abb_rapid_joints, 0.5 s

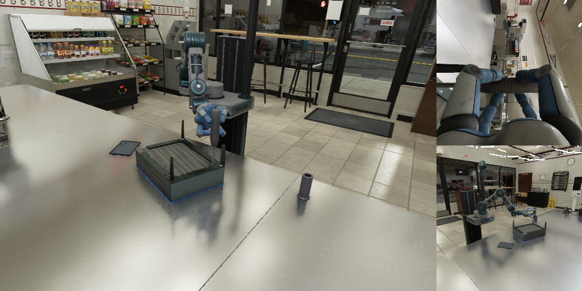R joints 14 -60 47 108 -9 -65 36, 638 431 1002, 65 76 1, 53 -46 72, 43, tips 0 -32 155, 31 0 155, 0 30 156, -30 0 155. Torso joints 578. Base. Camera 1423 970 1358, -76 -50 -41, -57 82 5
MoveAbsJ [14.3,-60.3,46.6,108.2,-8.5,-65.3,36.5], vmax, fine, tool0;
g_MoveTo 43.0;
Set_thumb [0.0,-31.6,155.5];
Set_index [30.5,0.0,155.5];
Set_middle [0.0,30.4,155.7];
Set_ring [-30.2,0.0,155.2];
Set_torso [577.8];
Set_base [0.0,0.0,0.0];

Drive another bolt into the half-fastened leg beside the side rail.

MoveAbsJ [14.5,-60.4,48.0,107.5,-9.1,-66.0,36.2], vmax, fine, tool0;
g_MoveTo 28.3;
Set_thumb [1.0,-14.7,148.6];
Set_index [-4.4,4.0,135.5];
Set_middle [8.0,-3.6,136.7];
Set_ring [-3.3,4.0,141.2];
